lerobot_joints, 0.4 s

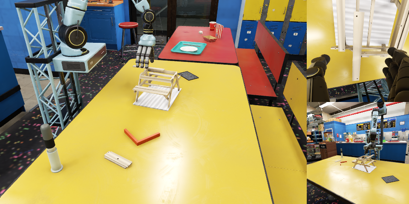R joints -44 19 -28 133 3 34 117, 483 110 203, -3 -14 -99, -22 -97 14, 146, tips 0 -85 177, 30 83 178, 0 83 179, -30 83 179. Torso joints 510. Base. Camera 729 -1325 729, -13 86 -49, 99 14 -1
{"j1.pos": -44.0, "j2.pos": 18.8, "j3.pos": -28.0, "j4.pos": 133.0, "j5.pos": 2.8, "j6.pos": 33.9, "j7.pos": 117.4, "grip.pos": 96, "thumb_x.pos": 0.0, "thumb_y.pos": -85.5, "thumb_z.pos": 176.9, "index_x.pos": 30.3, "index_y.pos": 83.3, "index_z.pos": 178.5, "middle_x.pos": 0.0, "middle_y.pos": 83.4, "middle_z.pos": 178.6, "ring_x.pos": -30.3, "ring_y.pos": 83.2, "ring_z.pos": 178.7, "t1.pos": 509.5, "forward.pos": 0.0, "left.pos": 0.0, "turn_left.pos": 0.0}

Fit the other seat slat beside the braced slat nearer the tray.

{"j1.pos": -58.3, "j2.pos": 28.3, "j3.pos": -33.2, "j4.pos": 127.0, "j5.pos": -9.8, "j6.pos": 44.9, "j7.pos": 135.4, "grip.pos": 78, "thumb_x.pos": 0.0, "thumb_y.pos": -73.6, "thumb_z.pos": 175.5, "index_x.pos": 30.3, "index_y.pos": 65.6, "index_z.pos": 177.6, "middle_x.pos": 0.0, "middle_y.pos": 66.7, "middle_z.pos": 177.7, "ring_x.pos": -30.3, "ring_y.pos": 66.5, "ring_z.pos": 177.8, "t1.pos": 509.5, "forward.pos": 0.0, "left.pos": 0.0, "turn_left.pos": 0.0}
